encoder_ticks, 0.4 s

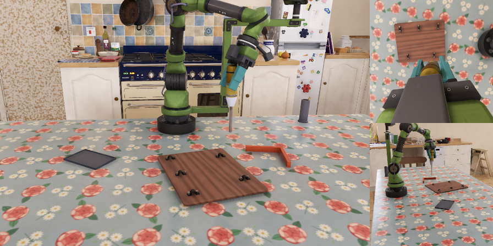R joints 12 16 59 97 -70 108 88, 335 144 259, 13 -40 -91, -94 -33 2, 41. Camera 1259 -83 433, -95 9 -31, 9 100 1
2188,2233,2721,3149,1253,3279,3051,41

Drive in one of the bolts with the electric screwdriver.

2200,2271,2720,3223,1240,3218,3203,31
